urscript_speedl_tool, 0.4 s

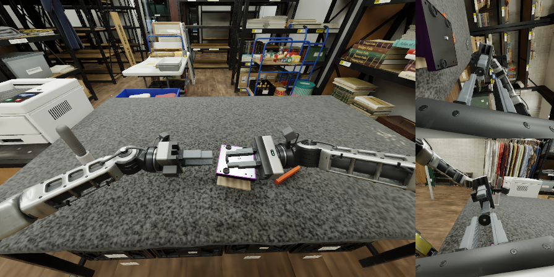R 64 294 264, -100 7 -3, -5 -30 95, 23. L 0 284 260, 100 0 3, 1 -94 -34, 34. Base. Camera 465, 0 64 77, 100 0 0

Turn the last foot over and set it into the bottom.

speedl(in_tool([0.022, 0.003, 0.052, -0.04, 0.14, -0.08]), a=5) # right
rq_move(254) # right
speedl(in_tool([0.000, 0.000, 0.000, 0.00, 0.00, 0.00]), a=5) # left
rq_move(176) # left
set_base([0.000, 0.000, 0.000])
